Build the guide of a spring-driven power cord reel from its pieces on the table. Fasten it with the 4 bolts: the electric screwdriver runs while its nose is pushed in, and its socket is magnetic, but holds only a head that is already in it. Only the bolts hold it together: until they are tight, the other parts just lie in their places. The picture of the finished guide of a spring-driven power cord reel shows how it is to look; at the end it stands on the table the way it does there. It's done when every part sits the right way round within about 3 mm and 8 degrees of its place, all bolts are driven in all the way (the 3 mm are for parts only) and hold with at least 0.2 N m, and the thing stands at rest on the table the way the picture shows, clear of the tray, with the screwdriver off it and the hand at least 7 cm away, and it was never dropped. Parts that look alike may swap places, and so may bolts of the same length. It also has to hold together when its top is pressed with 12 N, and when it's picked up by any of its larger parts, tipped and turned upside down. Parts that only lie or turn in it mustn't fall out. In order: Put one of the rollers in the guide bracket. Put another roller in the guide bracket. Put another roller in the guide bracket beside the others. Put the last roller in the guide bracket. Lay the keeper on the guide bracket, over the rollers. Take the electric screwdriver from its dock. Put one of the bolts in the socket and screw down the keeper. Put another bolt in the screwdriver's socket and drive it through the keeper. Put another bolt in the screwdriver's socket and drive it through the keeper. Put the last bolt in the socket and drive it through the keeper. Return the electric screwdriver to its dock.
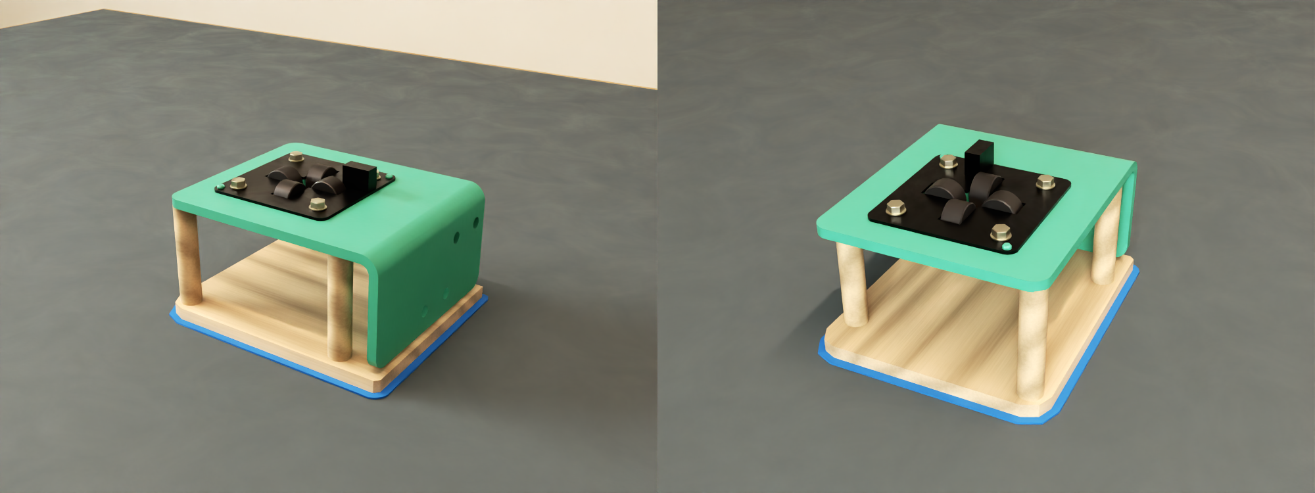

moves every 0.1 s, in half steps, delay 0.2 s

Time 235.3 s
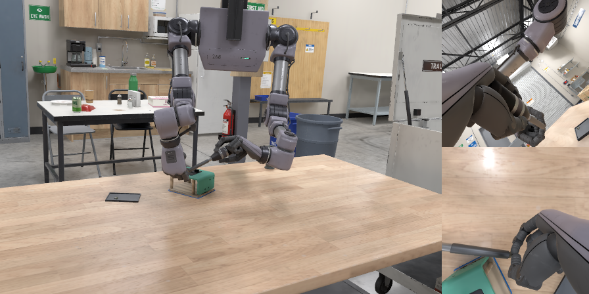C513 R476610617522565573511572432000t515540608i521551610m505544567r488542559l473539554e465558679 L505594625413543477545589494025t515472624i522432625m505432625r488457556l472460551e560571708

R501498502473516492500 Li500514496m499514494
R498500501471516493500 Li500515496m499514494
R497500504471516493500 Li500515496m499514494
R499500503473516492500 Lt503471489i500514496m499514494
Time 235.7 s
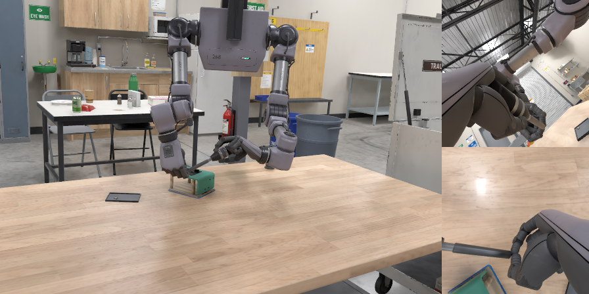C513 R477610617533577554506556417000t516540608i521551610m505544567r488542559l473539554e463566691 L505594625413543477545589494025t515472624i522432625m505432625r488457556l472460551e560571708

R498500501472516490500t501503499 Li500514496m499514494
R498500501472514490500 Li500514495m499514494
R497500504473514492500 Li500514496m499514494
R497500504473516492500 Li500514496m499514494
